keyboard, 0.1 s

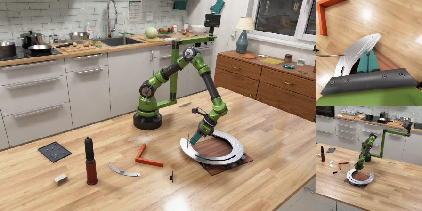R 194 699 1099, -50 86 4, 23 8 97, 6. Camera 747, 1 42 91, 100 -3 0

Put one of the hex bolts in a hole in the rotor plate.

> f1 w1 x6
